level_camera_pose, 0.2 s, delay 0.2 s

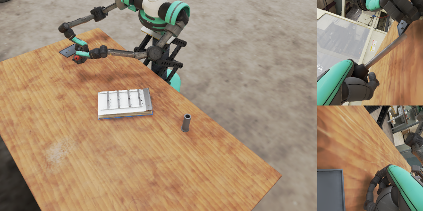R -481 1109 1475, 4 92 -40, 99 1 12, 0, tips 18 39 106, 20 52 108, 6 45 66, -10 42 59, -21 41 53. L -488 1054 1293, -57 73 -38, 81 43 -39, 0, tips 35 -64 103, 20 -38 67, 6 -36 68, -10 -32 63, -22 -31 61. Base. Camera 1115, 4 74 67, 100 -6 0
R380777619504592460599501512000t500500500i500500500m500500500r500500500l500500500 L378764573443573462581543461000t500500500i500500500m500500500r500500500l500500500 B500500500

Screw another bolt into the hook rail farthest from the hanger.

R380778619504592460599501512000t501503499i500496498 L374768582441573464580546463000t499499499i501492489m500490492r499491492l501491488
